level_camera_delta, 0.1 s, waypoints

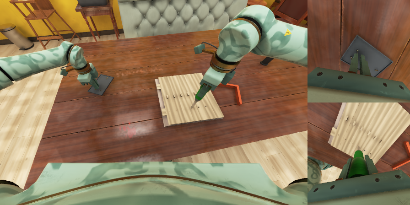R 198 329 245, 0 100 -1, 61 1 79, 37. L -337 474 387, 0 100 1, -10 -1 99, 7. Base. Head 0 60. Camera 501, 0 87 50, 100 0 0

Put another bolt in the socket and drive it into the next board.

R499501501499499500483 L499512495499483500501 B500500500 E497499
